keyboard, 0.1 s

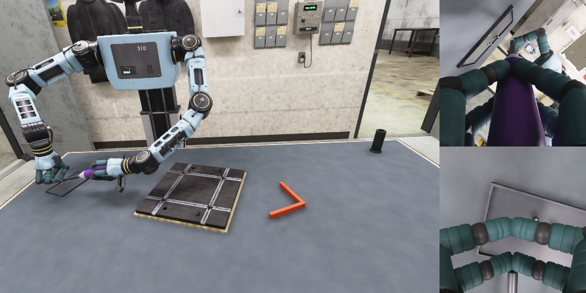R -673 516 746, -3 100 -1, 7 1 100, 0, tips 19 -6 108, 19 5 107, -19 5 108, -19 -5 108. L -492 465 728, -96 23 12, -26 -73 -64, 0, tips 21 6 128, 19 -10 129, -19 -11 130, -19 13 130. Base. Camera 548, -2 46 89, 100 5 0

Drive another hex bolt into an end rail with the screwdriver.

L> x1
